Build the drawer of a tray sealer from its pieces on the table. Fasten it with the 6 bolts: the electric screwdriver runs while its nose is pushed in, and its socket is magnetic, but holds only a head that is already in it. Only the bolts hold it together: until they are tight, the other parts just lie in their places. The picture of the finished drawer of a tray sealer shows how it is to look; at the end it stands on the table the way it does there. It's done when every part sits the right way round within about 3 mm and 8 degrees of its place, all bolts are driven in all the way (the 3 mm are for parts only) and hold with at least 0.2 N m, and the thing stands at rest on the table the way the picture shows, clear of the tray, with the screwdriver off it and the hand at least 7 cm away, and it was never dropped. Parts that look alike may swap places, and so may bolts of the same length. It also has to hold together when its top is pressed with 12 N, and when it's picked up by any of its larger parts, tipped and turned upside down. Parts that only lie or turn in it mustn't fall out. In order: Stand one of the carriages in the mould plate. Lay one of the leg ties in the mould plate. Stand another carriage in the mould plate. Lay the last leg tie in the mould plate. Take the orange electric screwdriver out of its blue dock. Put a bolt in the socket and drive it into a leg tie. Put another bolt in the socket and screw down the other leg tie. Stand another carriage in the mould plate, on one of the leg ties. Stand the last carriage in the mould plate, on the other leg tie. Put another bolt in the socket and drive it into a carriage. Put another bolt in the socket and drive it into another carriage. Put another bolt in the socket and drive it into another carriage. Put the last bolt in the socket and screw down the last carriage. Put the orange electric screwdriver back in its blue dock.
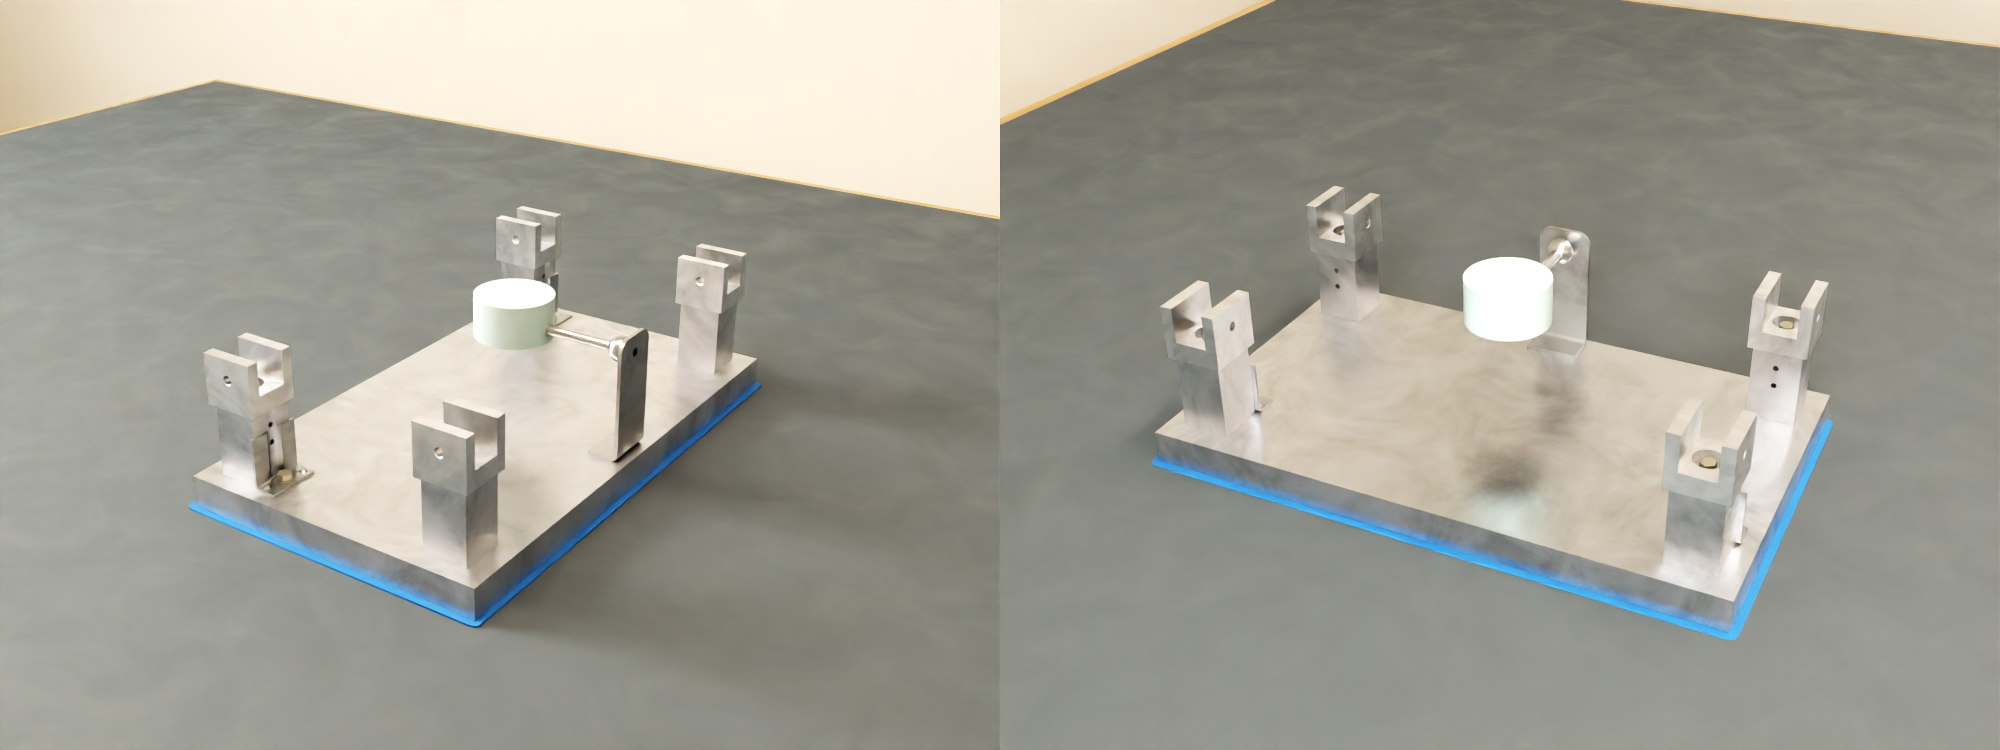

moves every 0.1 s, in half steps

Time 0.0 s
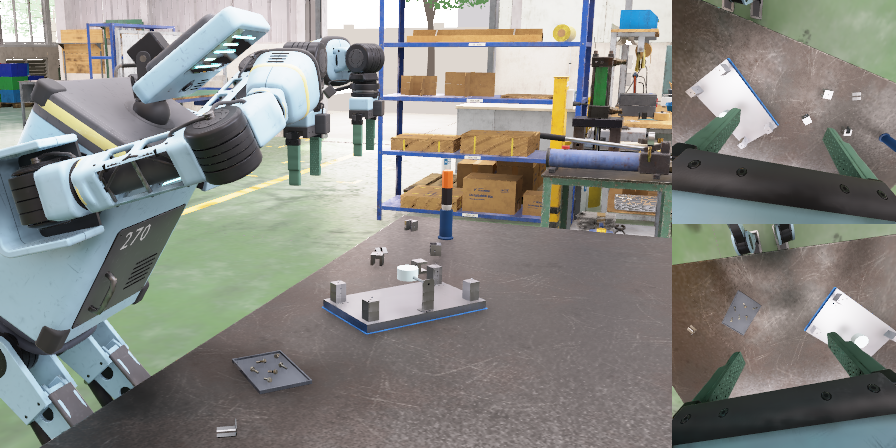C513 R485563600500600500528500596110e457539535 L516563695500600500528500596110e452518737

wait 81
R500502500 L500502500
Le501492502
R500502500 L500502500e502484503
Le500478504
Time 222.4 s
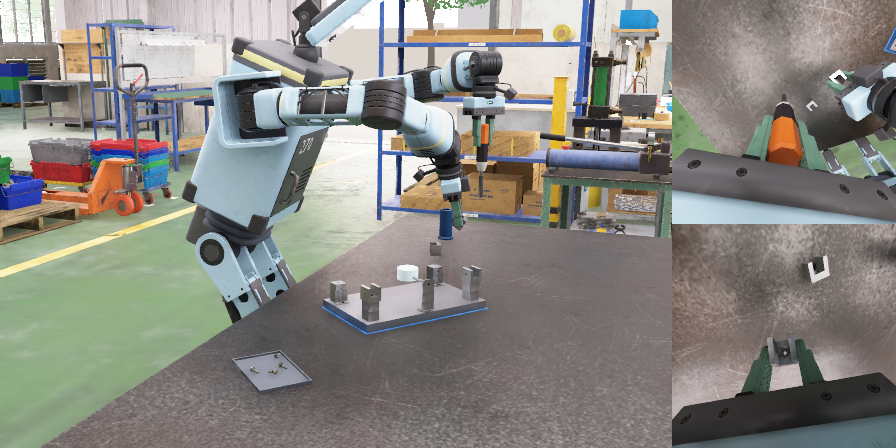C513 R581615732520598510522486596031e526533672 L600567765500600499414500449030e569530834

R468504396510542541500
R462502399512542541500
R459504401514540545500
R456506405519538545500e463520452
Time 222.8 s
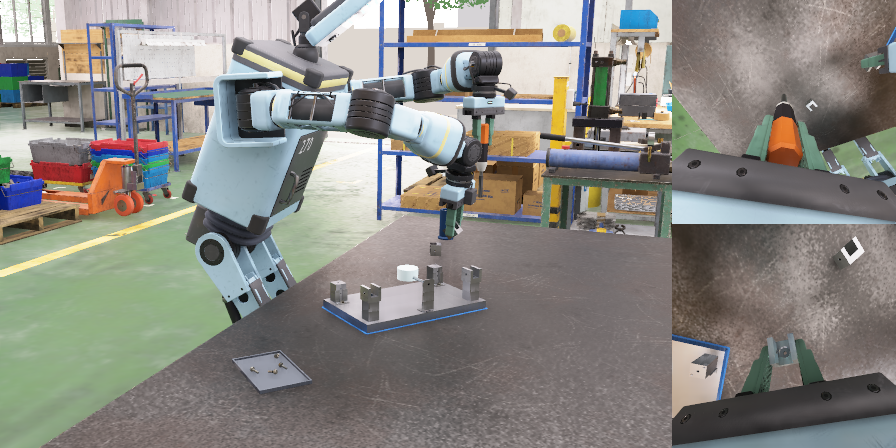C513 R572616710491598519556489582031e518537659 L600567765500600499414500449030e569530834

R454504409522538543500
R453500411527536542500
R453500411532536539500
R458506411533534537500
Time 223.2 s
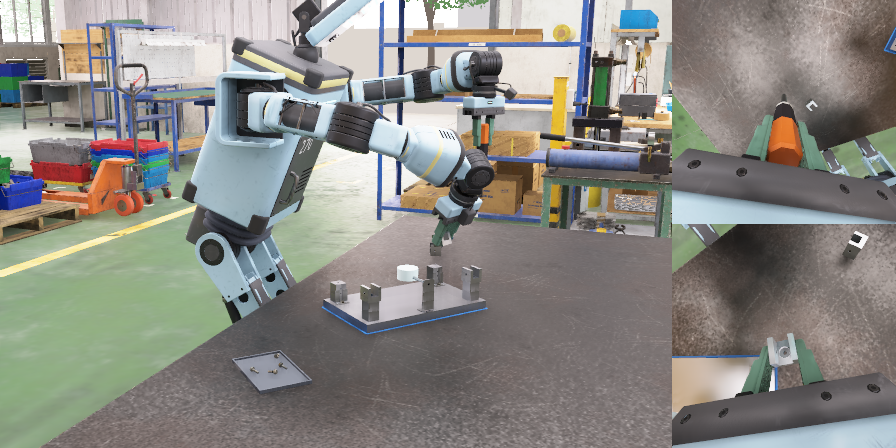C513 R562617690471585544579495561031e509544649 L600567765500600499414500449030e569530834

R463514417532528535500
R472522435528522528500
R484534465515512514500
R495534491505504504500
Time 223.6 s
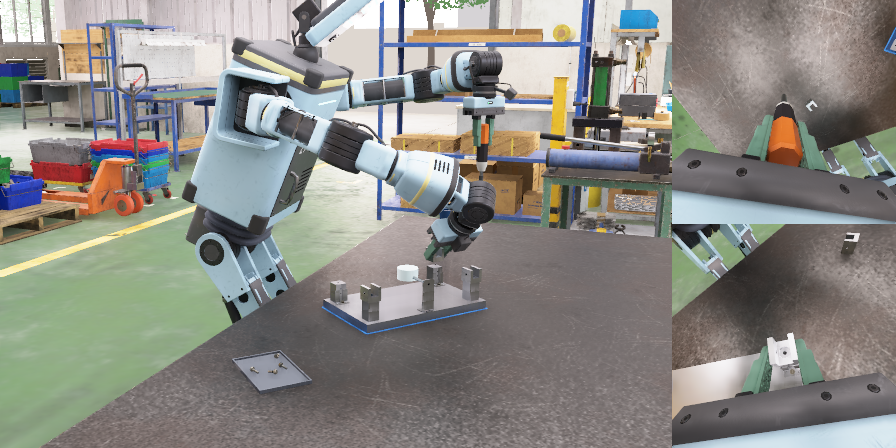C513 R557623678465570562587499550031e505553647 L600567765500600499414500449030e569530834

R498518501
hold
hold
hold
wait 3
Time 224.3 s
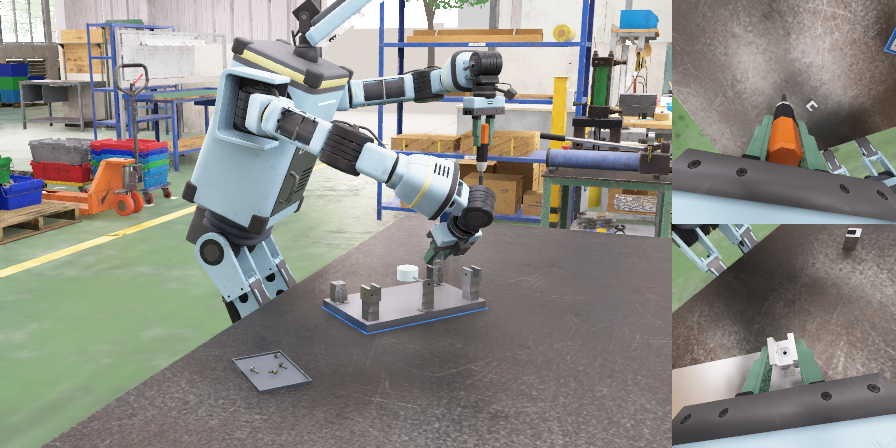C513 R557624678465571562587499550031e505555648 L600567765500600499414500449030e569530834

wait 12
R500500500
R500504500498500501500
R503506501
hold
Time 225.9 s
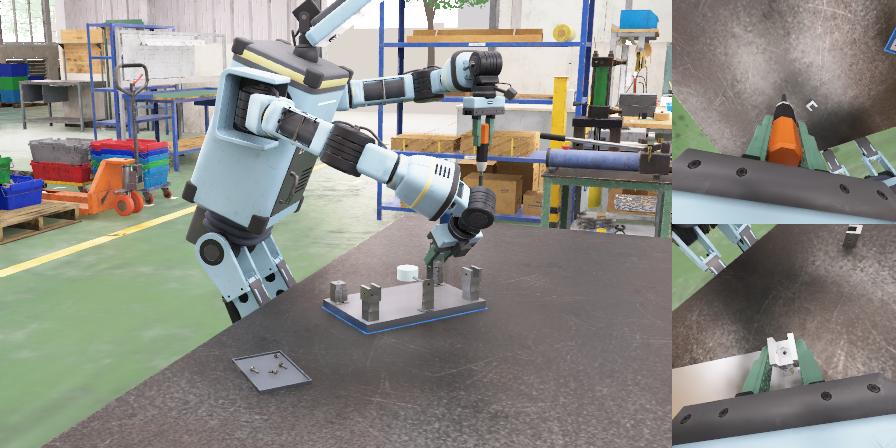C513 R557625678465571561587500550031e506555648 L600567765500600499414500449030e569530834

R500502500
hold
R500502500
hold
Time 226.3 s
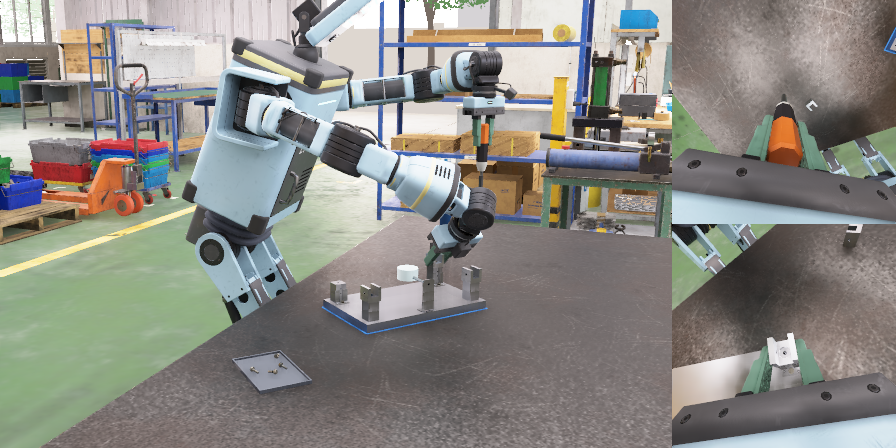C513 R557625679465571561587500550031e506555649 L600567765500600499414500449030e569530834

R500502500
R499502498
R499502498
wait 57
R499504498500500500515
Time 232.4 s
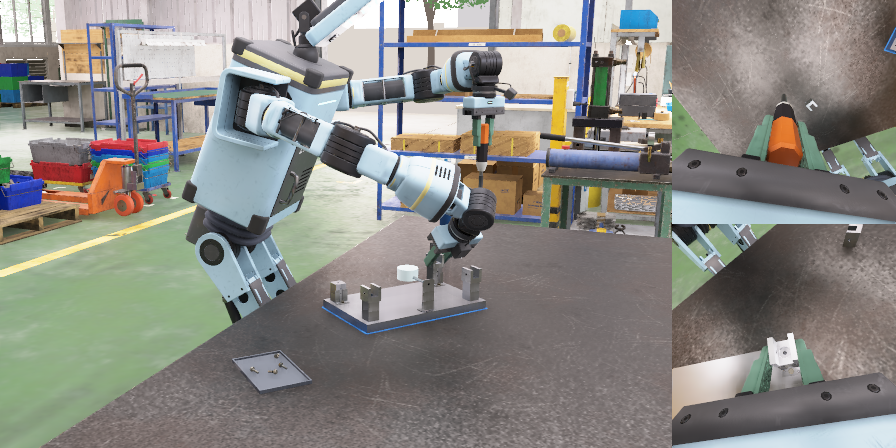C513 R557625679465571561587500550031e506556649 L600567765500600499414500449030e569530834

hold
R500502500
hold
R500492500
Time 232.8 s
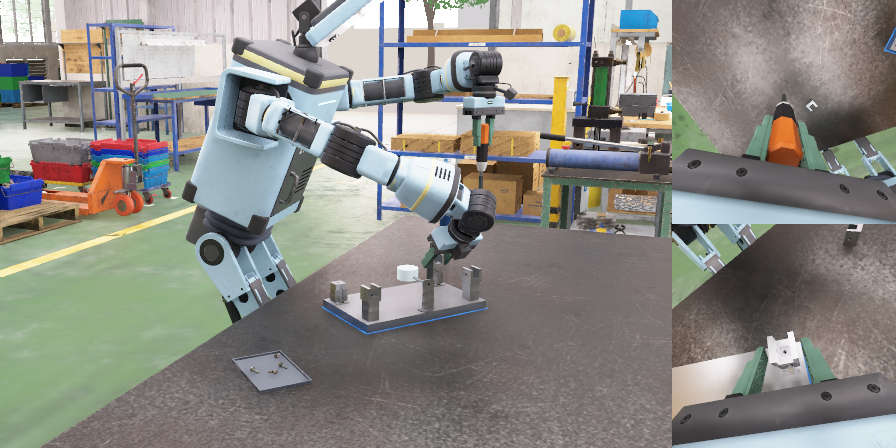C513 R557626678465571561587500550046e506556649 L600567765500600499414500449030e569530834

R498472501e497476490
R499450505498500497500
R500434516497496488500
R503434533493492476500
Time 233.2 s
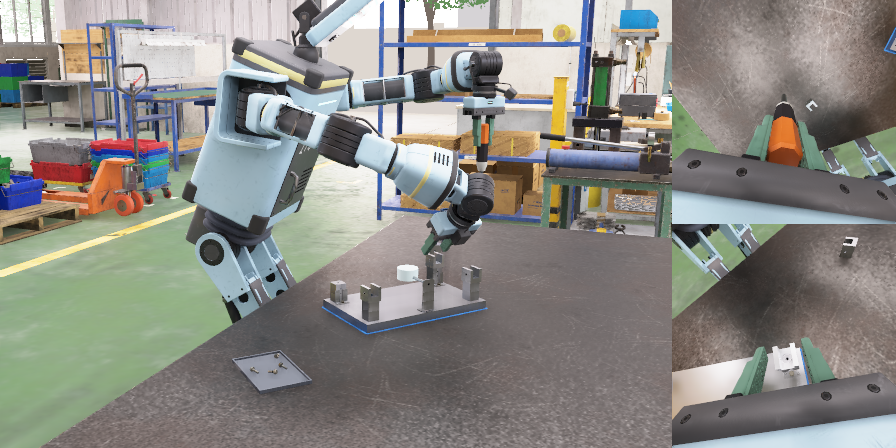C513 R557616680468573560586497551046e503549645 L600567765500600499414500449030e569530834

R502458559488488463500
R502482582487484454500
R501494597485482451500
R502498603483482450504e499470498
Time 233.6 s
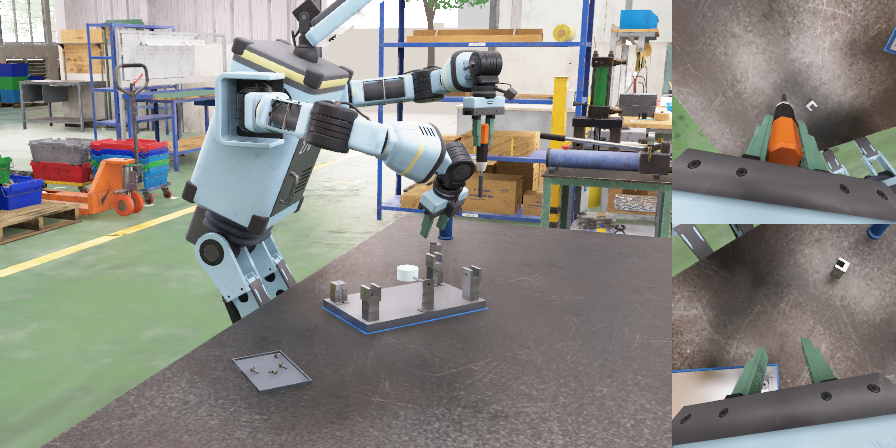C513 R558611697487586549575476561046e497542640 L600567765500600499414500449030e569530834

R501500606479480452500
R499500607477480453497
R500500604477480453500
R501498601474478455500
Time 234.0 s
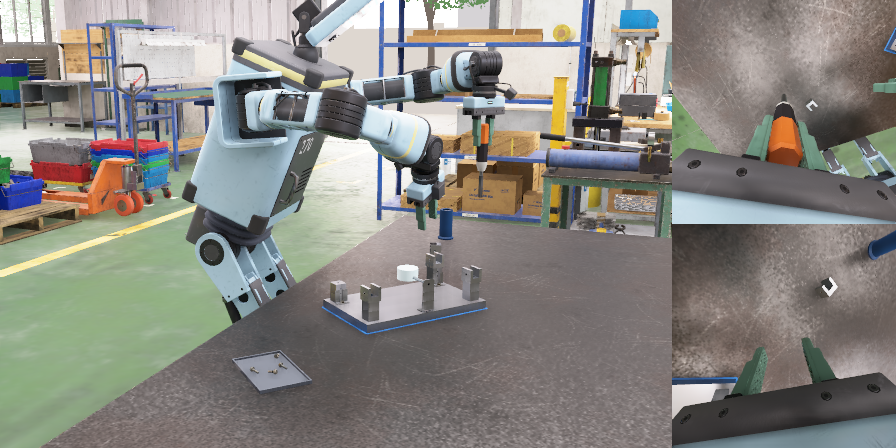C513 R558611720514593534553464577047e504535645 L600567765500600499414500449030e569530834

R503498600472478456500
R505500601469480455500
R504512599467480455500
R504528595465480456500
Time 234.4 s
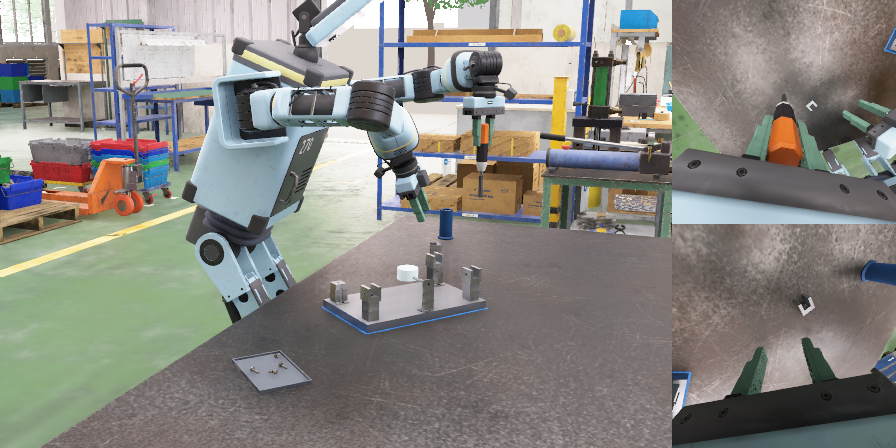C513 R558612742541590517527470591047e521534663 L600567765500600499414500449030e569530834

R505548580462480458500e572536632
R508564565460482459500
R515572549466484465500
R520576535472488472500
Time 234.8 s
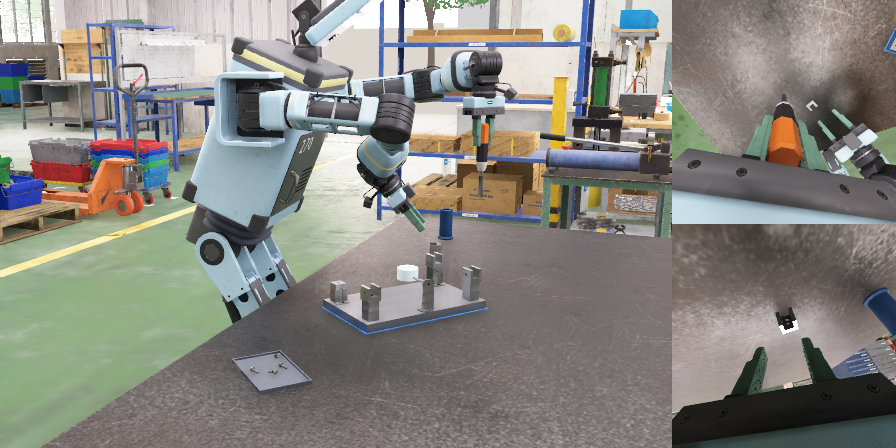C513 R560624758565576501508491599047e533544691 L600567765500600499414500449030e569530834

R528560516481494483500
R528542505492498493500
R518522499496500498500
hold
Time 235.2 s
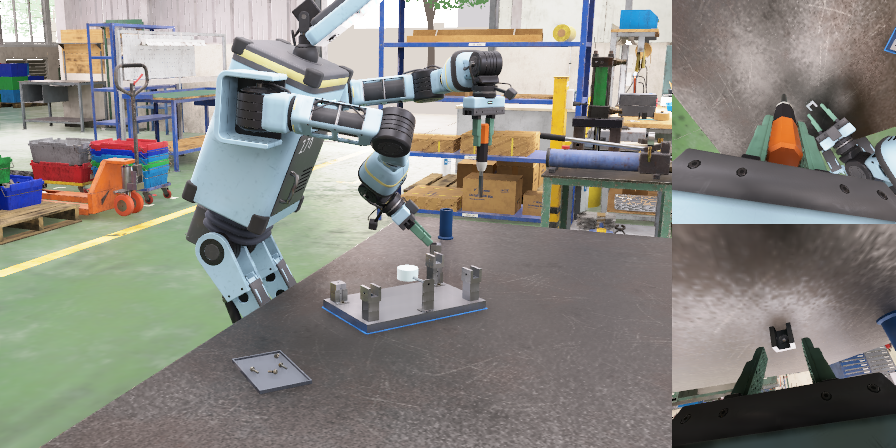C513 R565634760571570497505500600047e534551699 L600567765500600499414500449030e569530834

hold
hold
hold
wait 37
R504508500
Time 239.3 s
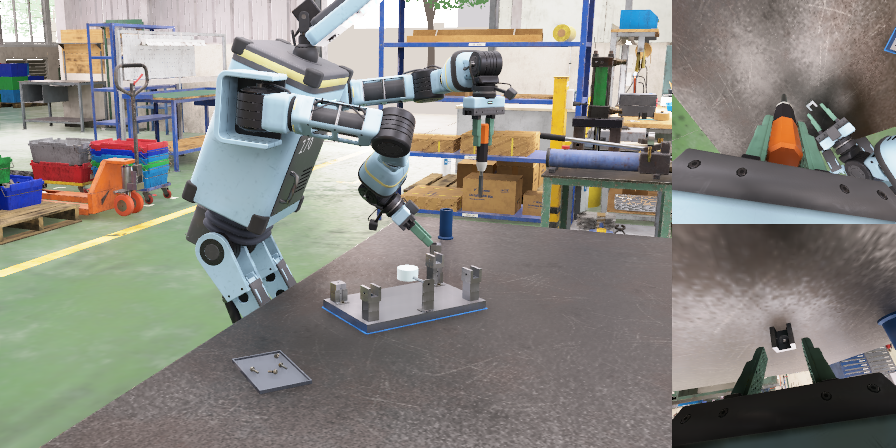C513 R565634760571570497505500600047e534551699 L600567765500600499414500449030e569530834

R513518499
R518522499
R518520499
R515516498
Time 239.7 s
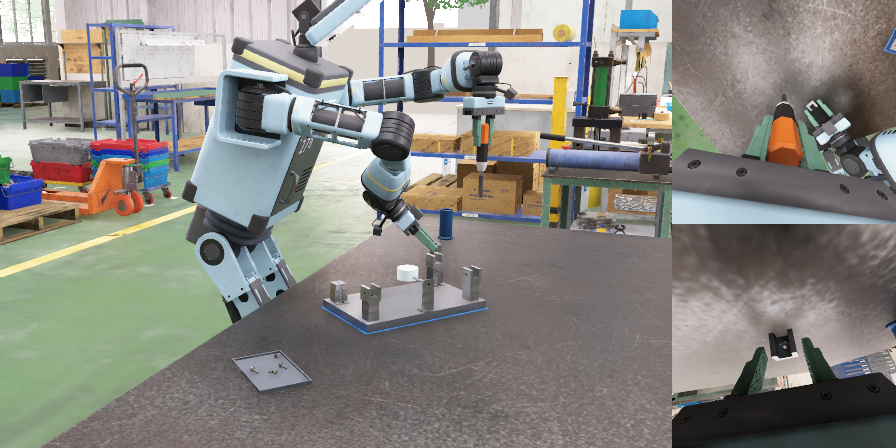C513 R569638760571570496505500600047e534554700 L600567765500600499414500449030e569530834

R509510499
R504504500
R502502499
R502502499
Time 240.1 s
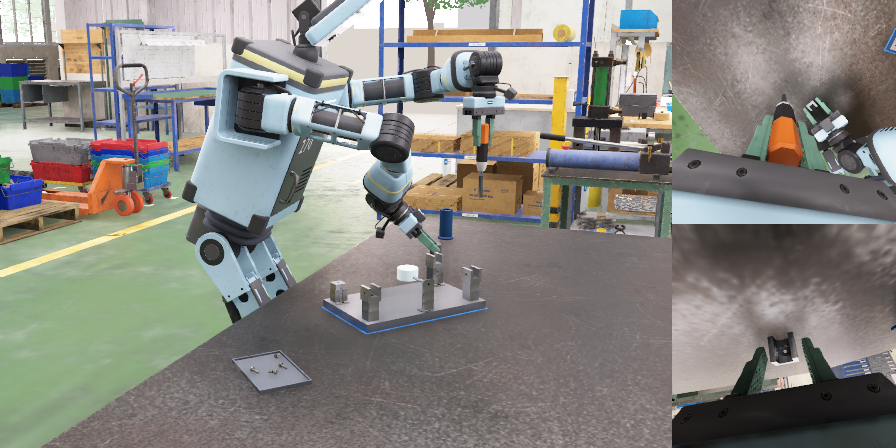C513 R570640760571570497505500600047e533555700 L600567765500600499414500449030e569530834

hold
hold
R500500500501500502460
R500500500501500502460
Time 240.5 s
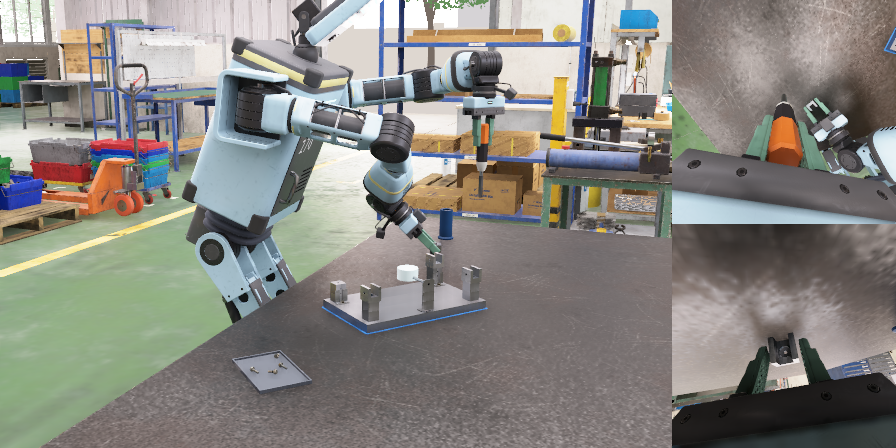C513 R570640760571571497505500600033e533555700 L600567765500600499414500449030e569530834

R500500500500500500460
hold
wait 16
R499494498
R498476492498500501500
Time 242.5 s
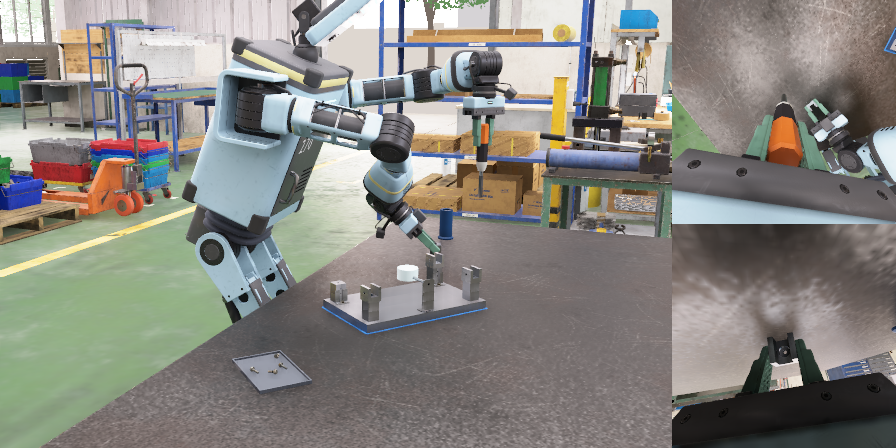C513 R570640760571571497504500600031e533554700 L600567765500600499414500449030e569530834

R498458480498504504500
R489460449494514513500
R481470416490524522500
R477482400487530526500
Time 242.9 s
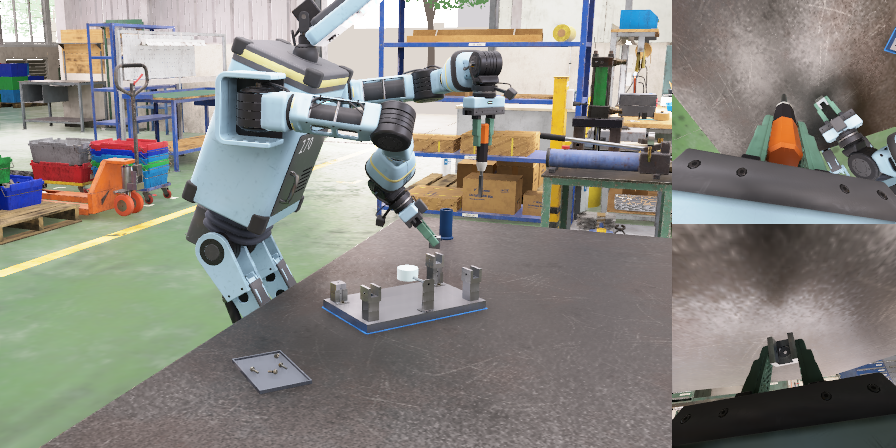C513 R568632749563577487514505599031e533546692 L600567765500600499414500449030e569530834

R474488395486534527500
R468490394487532529500
R464490394488532530500
R460490396490532531500
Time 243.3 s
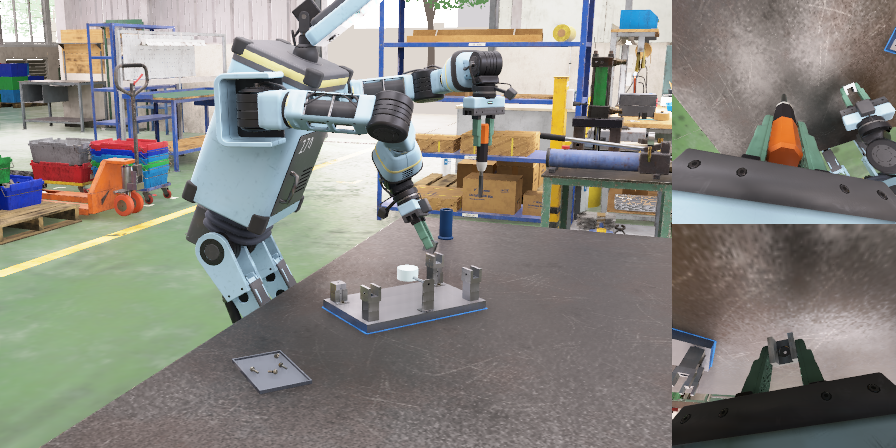C513 R561630725539586466535520592031e530540680 L600567765500600499414500449030e569530834

R455490399493532532500
R451490399496530533500e468476437
R446490402501530534500
R441490407506530534500
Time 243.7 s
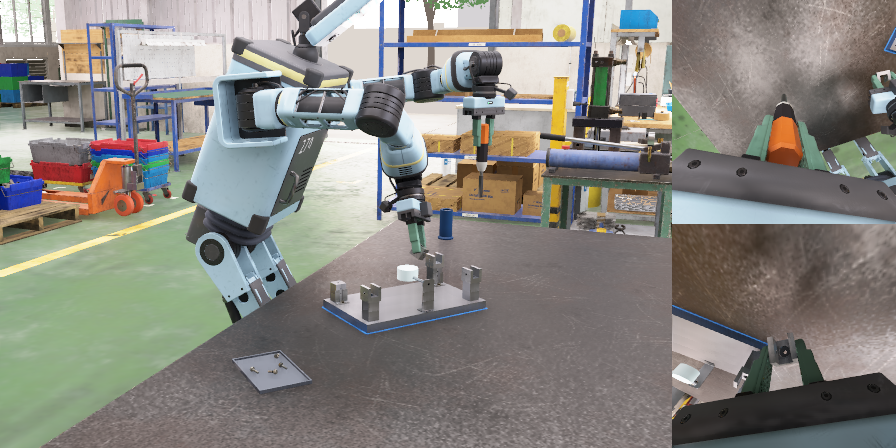C513 R551628704509591459548532582031e523535666 L600567765500600499414500449030e569530834

R436492410508530534500
R431490413512530532500
R429486414516530532500
R430486416521530532500
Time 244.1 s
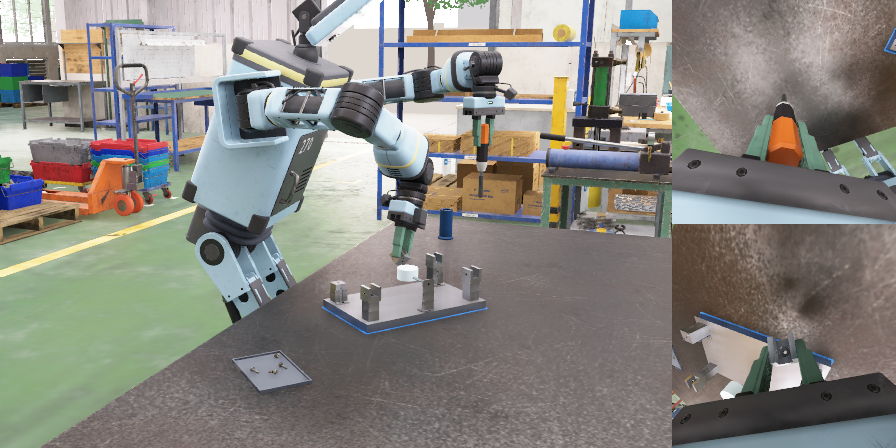C513 R536625684477592469556538573031e509534649 L600567765500600499414500449030e569530834

R431486420526530529500
R430488427531530526500e396518433
R431488429534530522500
R433486432540530516500
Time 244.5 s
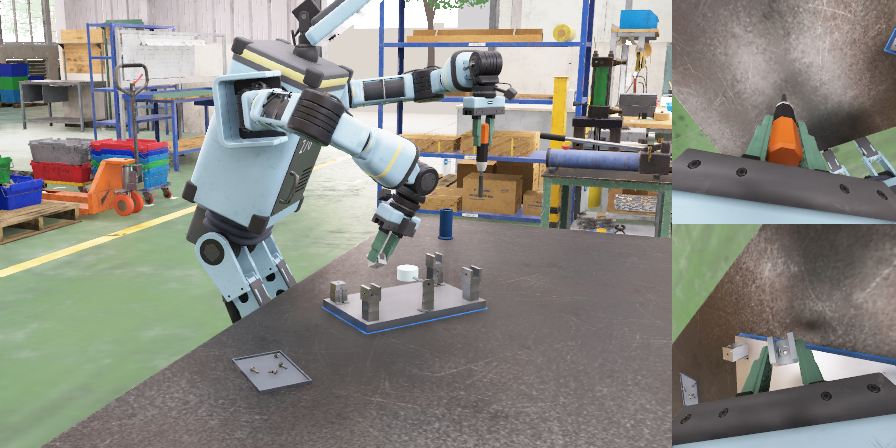C513 R521623667455589499565534568031e487537634 L600567765500600499414500449030e569530834

R435482436544530512500
R437480435547532505500
R440482436548532500500
R444492440547530493500
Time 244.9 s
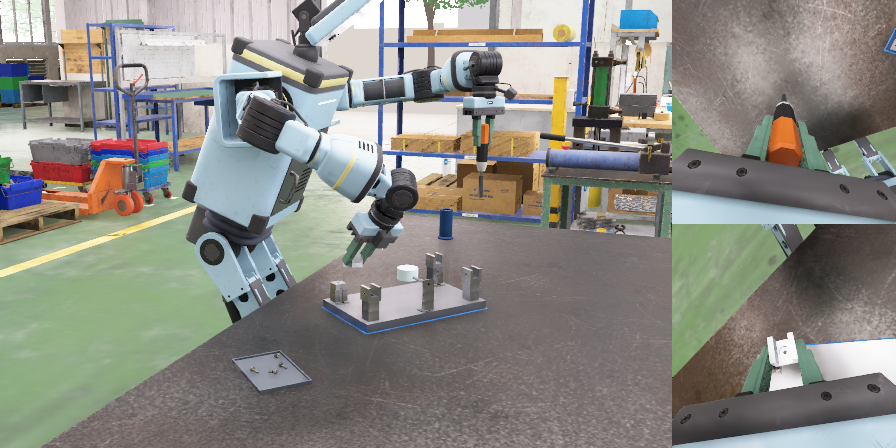C513 R507619653456580541580514559031e462540627 L600567765500600499414500449030e569530834

R454508448542526492500
R473524469526516497500
R490532490
R498522501
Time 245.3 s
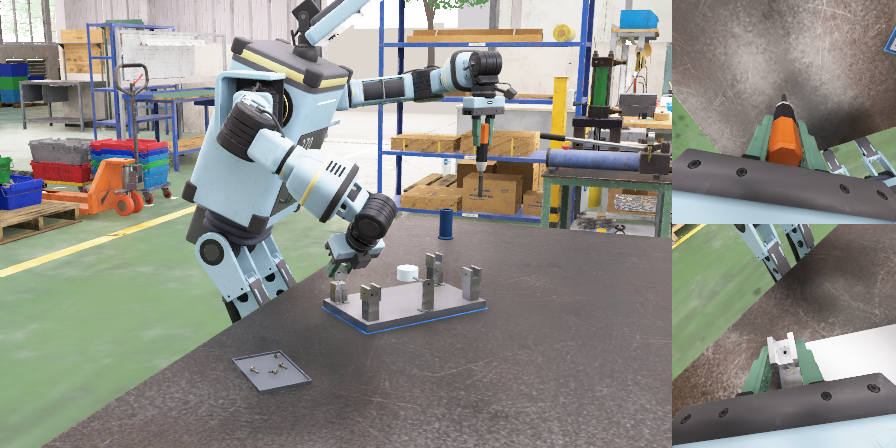C513 R500623646465570562587500549031e456543627 L600567765500600499414500449030e569530834

hold
hold
hold
hold
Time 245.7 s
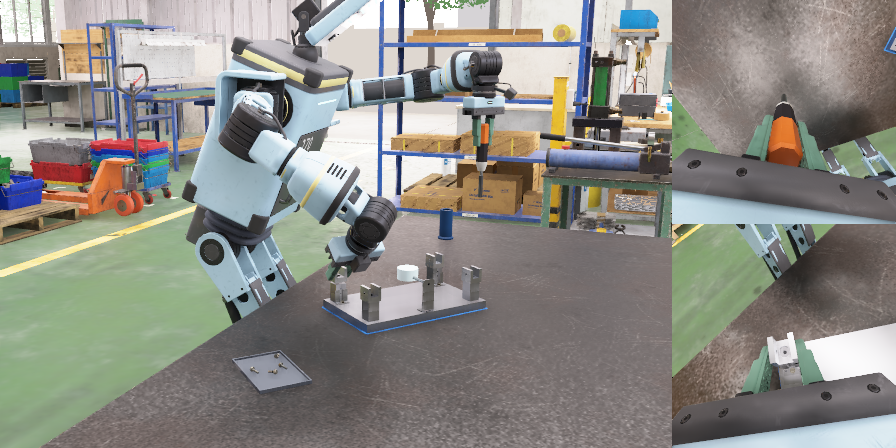C513 R500624646465571561587500549031e456544627 L600567765500600499414500449030e569530834

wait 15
R500500500
R503502501
R503504501
hold
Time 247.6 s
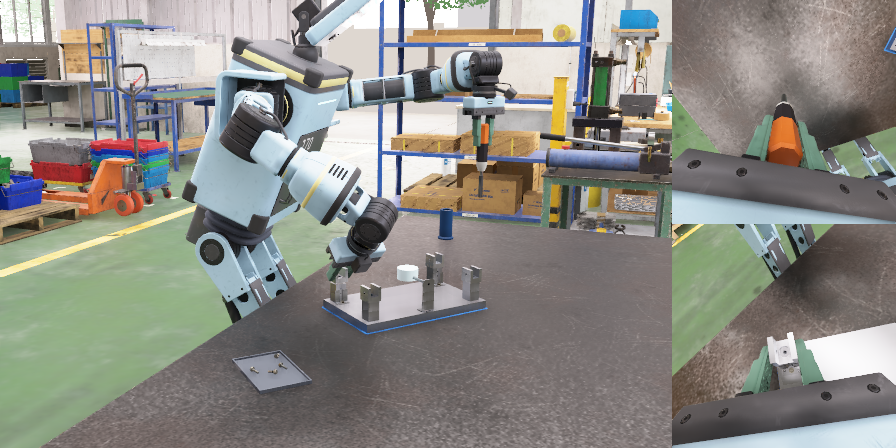C513 R500624646465571561587500549031e457544627 L600567765500600499414500449030e569530834

R500502500
R500502500
R498502501
R498502501
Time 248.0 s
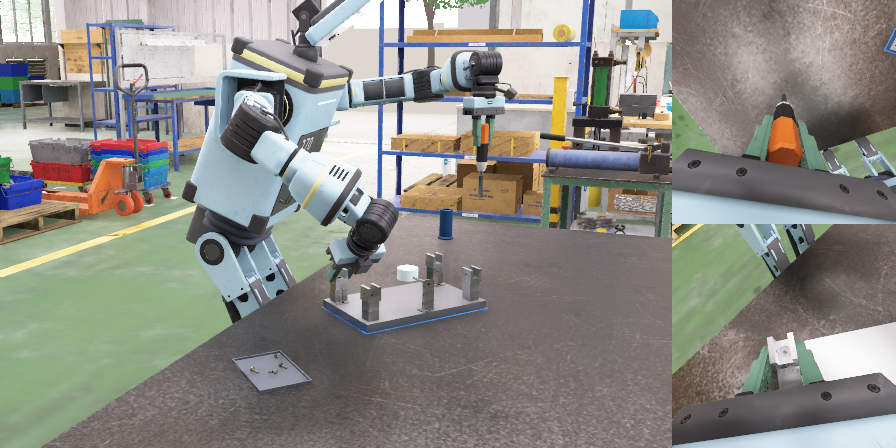C513 R500625646465571561587500549031e457544627 L600567765500600499414500449030e569530834

R498502501
R500504500
hold
hold
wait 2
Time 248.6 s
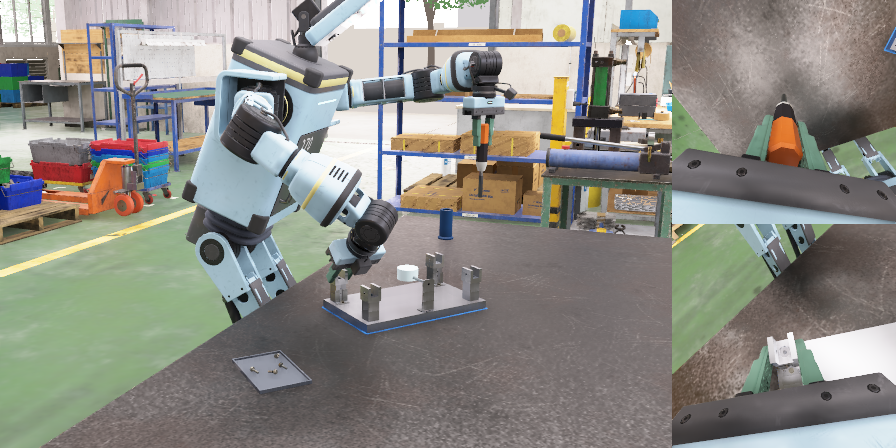C513 R500625646465571561587500550031e457544627 L600567765500600499414500449030e569530834

hold
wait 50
R500504500500500500514
hold
hold
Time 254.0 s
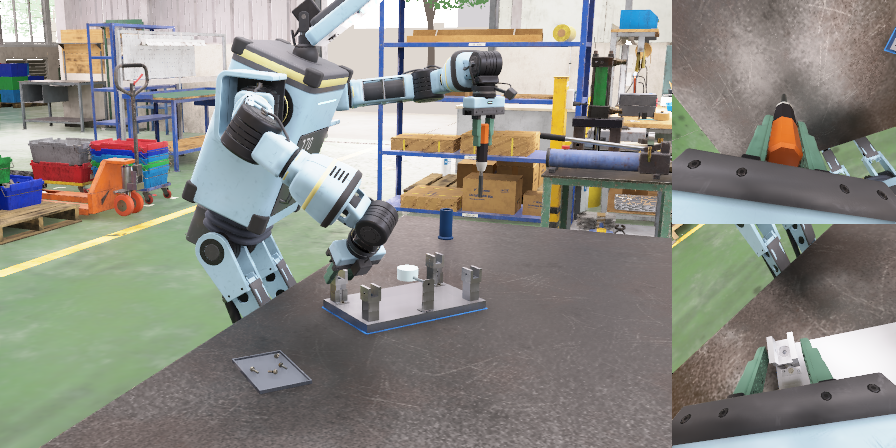C513 R500626646465571561587500550045e457544627 L600567765500600499414500449030e569530834

hold
R498498501
R497488499
R499474498
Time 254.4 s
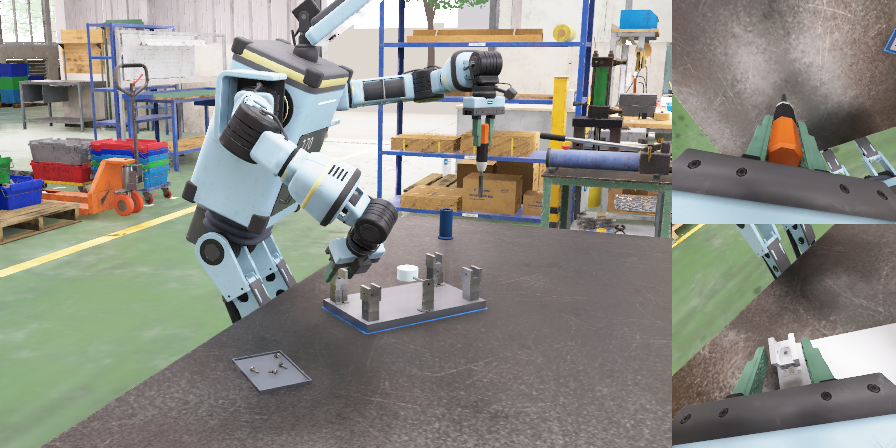C513 R500624646465571561587500549045e457544627 L600567765500600499414500449030e569530834

R500460500
R500454500
R500458500
R500468500
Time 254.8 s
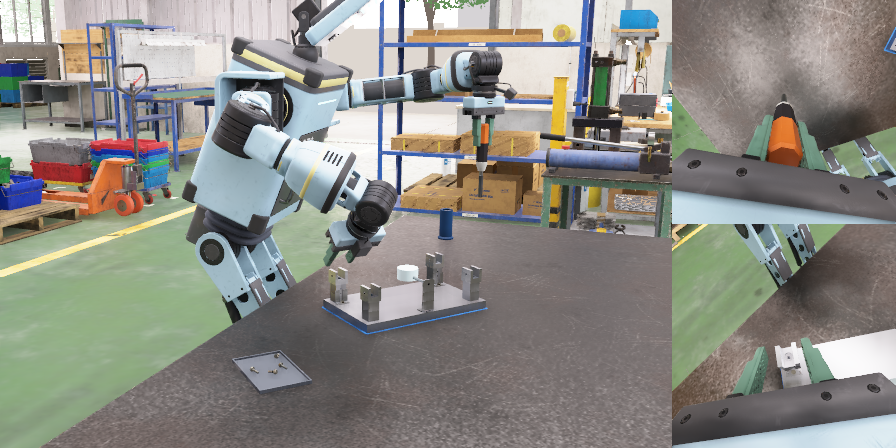C513 R500615646465571561587500549045e452542627 L600567765500600499414500449030e569530834

R498482501
hold
hold
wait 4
B499499500
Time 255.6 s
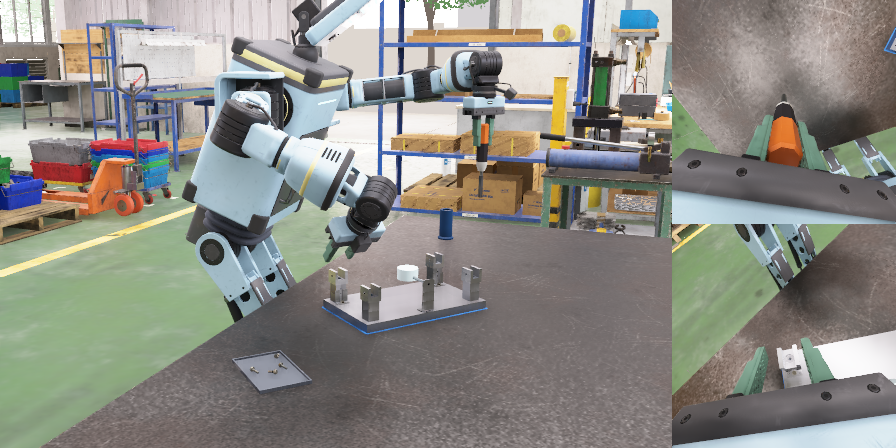C513 R500613646465571561587500550045e451542627 L600567765500600499414500449030e569530834

B499496500
B498493500
B497491500
B496488500
